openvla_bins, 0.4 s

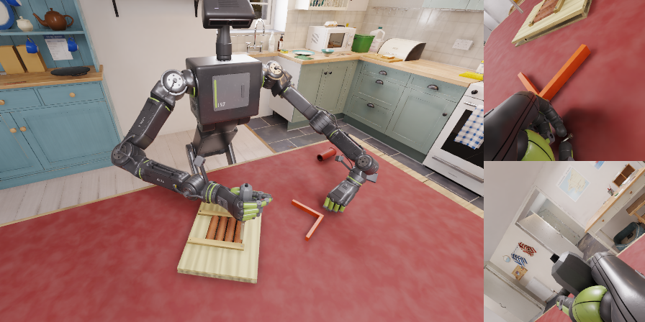R 68 96 618, 98 -12 15, 19 51 -84, 0, tips 15 51 122, 16 61 124, 6 43 78, -10 38 74, -22 36 71. L 364 195 920, -3 81 58, 84 -29 46, 0, tips 18 -36 106, 19 -59 108, 6 -43 74, -10 -40 66, -21 -39 60. Base. Camera 681, 3 -81 -58

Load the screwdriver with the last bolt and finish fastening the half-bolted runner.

128 128 128 128 128 128 1 128 128 128 128 128 128 128 128 128 128 128 128 128 128 128 128 129 129 128 128 128 0 128 126 127 128 130 126 128 128 125 128 128 124 129 128 125 128 128 128
